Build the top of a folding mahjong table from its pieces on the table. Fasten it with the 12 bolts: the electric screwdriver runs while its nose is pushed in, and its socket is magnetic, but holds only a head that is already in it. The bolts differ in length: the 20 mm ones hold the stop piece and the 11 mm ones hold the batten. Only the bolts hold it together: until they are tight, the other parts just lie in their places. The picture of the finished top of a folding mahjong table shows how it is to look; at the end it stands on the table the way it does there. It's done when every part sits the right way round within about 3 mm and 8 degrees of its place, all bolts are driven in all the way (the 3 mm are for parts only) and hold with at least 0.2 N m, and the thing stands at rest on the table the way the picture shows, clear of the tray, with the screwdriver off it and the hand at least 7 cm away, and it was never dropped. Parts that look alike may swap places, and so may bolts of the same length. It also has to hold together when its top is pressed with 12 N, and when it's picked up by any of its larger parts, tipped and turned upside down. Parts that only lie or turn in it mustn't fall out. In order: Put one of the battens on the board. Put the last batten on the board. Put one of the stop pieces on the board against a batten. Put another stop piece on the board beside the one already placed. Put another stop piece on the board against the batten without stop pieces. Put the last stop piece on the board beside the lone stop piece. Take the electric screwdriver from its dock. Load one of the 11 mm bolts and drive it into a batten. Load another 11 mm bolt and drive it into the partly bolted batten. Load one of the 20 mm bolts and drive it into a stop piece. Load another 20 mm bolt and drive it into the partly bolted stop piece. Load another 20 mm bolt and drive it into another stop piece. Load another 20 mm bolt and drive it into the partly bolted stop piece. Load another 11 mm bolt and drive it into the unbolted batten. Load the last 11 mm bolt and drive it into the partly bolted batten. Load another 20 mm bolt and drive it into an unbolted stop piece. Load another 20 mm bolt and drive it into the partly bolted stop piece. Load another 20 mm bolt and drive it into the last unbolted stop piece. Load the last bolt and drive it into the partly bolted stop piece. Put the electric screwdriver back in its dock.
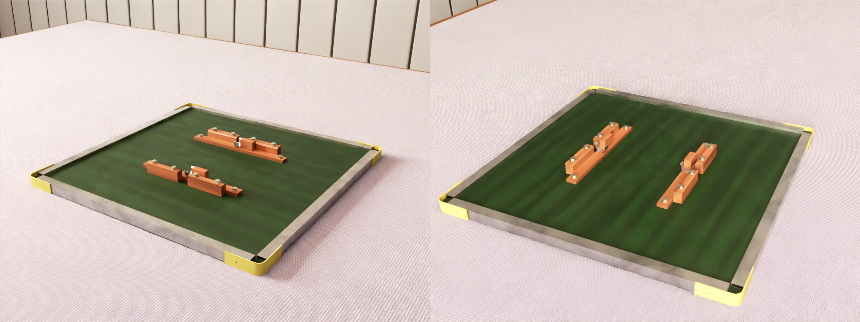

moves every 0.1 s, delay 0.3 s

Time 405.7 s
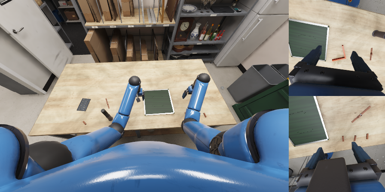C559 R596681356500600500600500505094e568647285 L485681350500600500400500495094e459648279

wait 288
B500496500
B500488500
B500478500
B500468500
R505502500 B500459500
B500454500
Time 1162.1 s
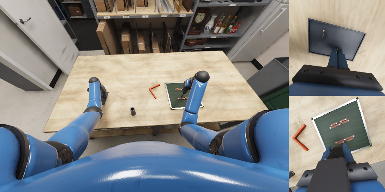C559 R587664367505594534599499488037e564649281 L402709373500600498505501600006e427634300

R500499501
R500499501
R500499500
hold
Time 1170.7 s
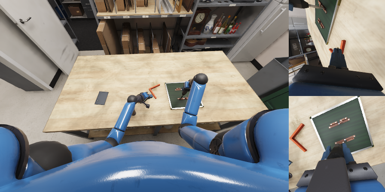C559 R587669367505594534599499488037e563650279 L517689363565558550444580479002e452654260

L544509495474488483500
L544509495474487484500
L543509494473487486500
L542510494472488487500
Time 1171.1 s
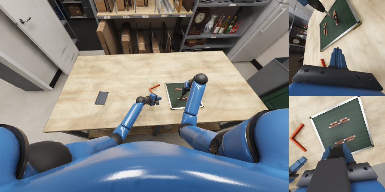C559 R587669367505594534599499488037e563650279 L540693360574553541480576438002e458652266

L542510495471487487500
R500504500 L540509495471486489500
L534510495475488492500
L526511496481491495500
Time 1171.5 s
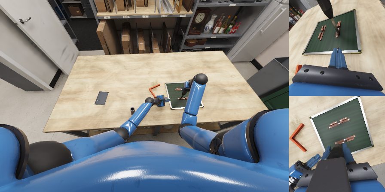C559 R587669367505594534599499488037e563650279 L557696357578552536507550414002e468648274

L516510498488495497500
L507509500494497499500
R499504500 L503507501
L501505500
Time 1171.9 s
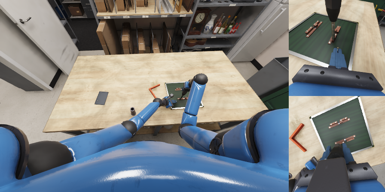C559 R587669367504594534599500488037e563650279 L574702355580553529531506405002e479641282

L500503500
L500504500
R500504500 L500505500
L499506500
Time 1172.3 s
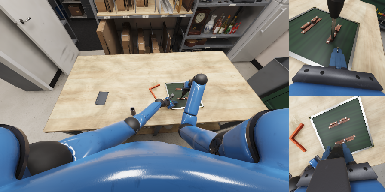C559 R587669367505594534599499488037e563650279 L577704355579554529533501406002e482638285

hold
hold
hold
hold
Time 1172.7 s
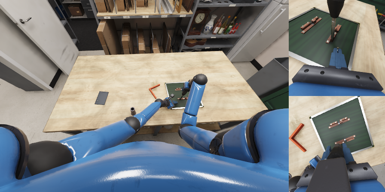C559 R587669368505594535599499488037e563651279 L577705355580553529533501406002e483637286

hold
hold
hold
hold
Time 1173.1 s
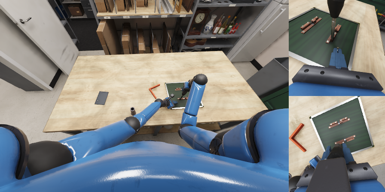C559 R587669368505594535599499488037e563651279 L577705355580553529533501406002e483637286

R500501501
R500498501
R500499501
hold
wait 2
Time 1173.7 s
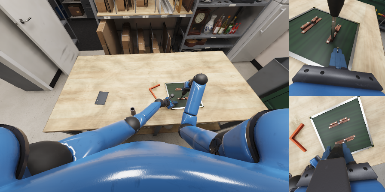C559 R587669367505594534599499488037e563650280 L577705355580553529533501406002e483637286

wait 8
R500499500
R500497500
R500492500
R499485500
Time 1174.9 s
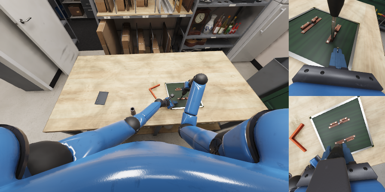C559 R587669367505594534599499488037e563650279 L577705355580553529533501406002e483637286

R495481504 L499504500
R488480509 L498501500500500501500
R477480516 L493495503500500499500
R467482520 L485488507501499498500
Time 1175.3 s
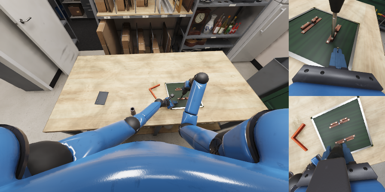C559 R587667367504594534599500488037e564650281 L577705355580553529533501406002e483637285

R461483522 L475483512502498495500
R460483523 L466483516502498494500
R460484523 L460484519502497493500
R460485524 L458486521502497493500
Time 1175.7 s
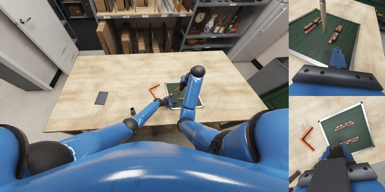C559 R577658373504594534599500488037e561647287 L573703356580552530534501406002e478640282

R461485524 L457486521503497493500
R461483523 L457485521503496493500
R460483519 L457486521503496493500
R459483514 L456486522503497493500
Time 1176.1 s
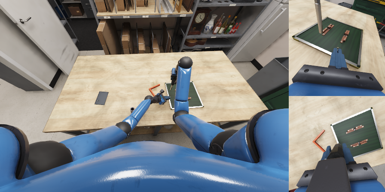C559 R559651384505594534599499488037e555642298 L557696365584543534538500407002e468645280

R458482508 L456485523503496493500
R456481504 L456485522504496493500
R455481501 L457486521504496493500
R455481501 L457486520504496493500
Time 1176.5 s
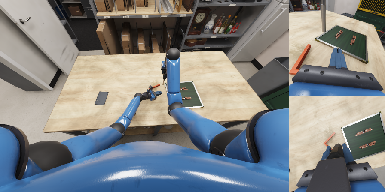C559 R541645393505594534599499488037e547635307 L537690374586532540543500410002e459647279

R455481501 L456485521504496494500
R456481501 L456485521504495494500
R459485502 L460486519504496494500
R463489503 L465488517504496494500
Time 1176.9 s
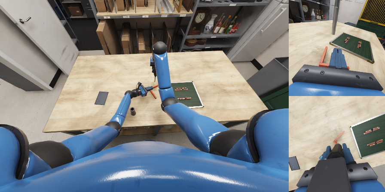C559 R524638394505594534599499488037e536629312 L520684383586522546548500412002e453647281

R470494504 L475491513503497496500
R476498506 L485495507502498498500
R483499505 L493496503
R489499503 L498499500
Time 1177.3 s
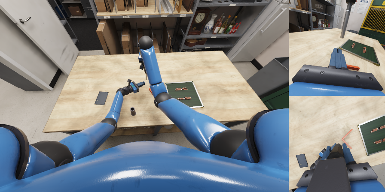C559 R503631396505594534599499488037e526621315 L499677393584509554554500416002e448645286

R495499501
hold
R500498499
R500498499
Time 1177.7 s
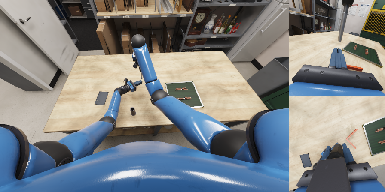C559 R495631398505594534599499488037e522617316 L495676395583507555555501417002e446644288

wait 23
R500500499
R500506498
R500510497
R499509497
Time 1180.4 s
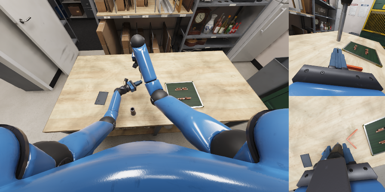C559 R494631398504594534599500488037e522617316 L495676395583507555555501417002e446644288

R499505498 L500498500
R500503499
R500501500 L500499499
R500501501
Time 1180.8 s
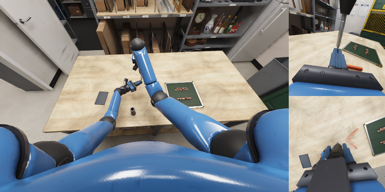C559 R494635398504594534599500488037e522619315 L495676395583507555555501417002e446644288

R500500501
R499500500
R498500498
R500499496
